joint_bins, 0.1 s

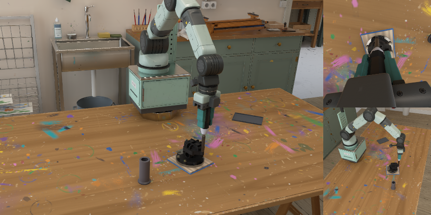R joints 1 44 4 90 -4 46 -15, 541 -17 197, 0 0 -100, 34 -94 0, 30. Camera 1626 -619 775, -86 34 -39, 35 94 4

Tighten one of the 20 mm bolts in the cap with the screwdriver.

128 127 128 128 128 129 128 0
